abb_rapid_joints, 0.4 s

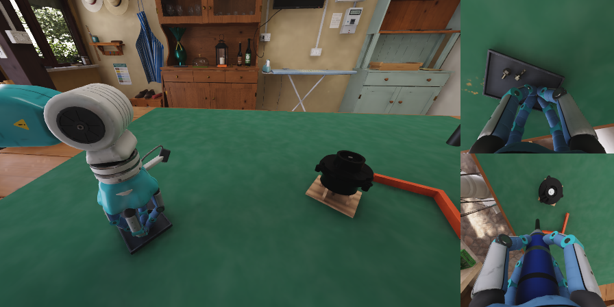R joints 105 85 -82 121 -65 90 -55, 366 -305 340, -1 0 -100, 36 -93 0, 28, tips 0 -21 122, 21 0 122, 0 21 123, -21 0 122. L joints 52 43 -71 112 -119 85 9, 363 166 17, 0 0 -100, 38 -93 0, 5, tips 0 8 123, 8 0 123, 0 -11 123, -10 0 123. Torso joints 442. Base. Head 0 32. Camera 167 0 297, 85 0 -52, 0 -100 0
T_ROB_R: MoveAbsJ [104.6,85.3,-82.2,120.9,-65.5,90.4,-54.7], vmax, fine, tool0;
T_ROB_R: g_MoveTo 28.2;
T_ROB_R: Set_thumb [0.0,-20.8,122.3];
T_ROB_R: Set_index [20.9,0.0,121.9];
T_ROB_R: Set_middle [0.0,20.8,122.9];
T_ROB_R: Set_ring [-20.7,0.0,121.9];
T_ROB_L: MoveAbsJ [51.9,43.3,-70.7,112.2,-118.9,85.2,9.4], vmax, fine, tool0;
T_ROB_L: g_MoveTo 4.9;
T_ROB_L: Set_thumb [0.0,7.7,123.4];
T_ROB_L: Set_index [8.3,0.0,123.4];
T_ROB_L: Set_middle [0.0,-10.6,123.0];
T_ROB_L: Set_ring [-10.0,0.0,122.9];
Set_torso [442.2];
Set_base [0.0,0.0,0.0];
Set_head [0.2,31.6];

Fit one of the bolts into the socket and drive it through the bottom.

T_ROB_R: MoveAbsJ [104.7,85.3,-82.1,120.8,-65.3,90.6,-54.7], vmax, fine, tool0;
T_ROB_R: g_MoveTo 13.3;
T_ROB_R: Set_thumb [1.0,8.2,103.3];
T_ROB_R: Set_index [-21.1,3.0,84.9];
T_ROB_R: Set_middle [2.0,-23.2,83.8];
T_ROB_R: Set_ring [18.3,3.0,89.9];
T_ROB_L: MoveAbsJ [51.8,43.3,-70.8,112.2,-119.0,85.1,9.2], vmax, fine, tool0;
T_ROB_L: g_MoveTo 8.3;
T_ROB_L: Set_thumb [0.0,9.9,123.5];
T_ROB_L: Set_index [10.6,0.0,123.4];
T_ROB_L: Set_middle [0.0,-12.9,123.1];
T_ROB_L: Set_ring [-12.2,0.0,123.2];
Set_base [0.2,0.0,0.0];
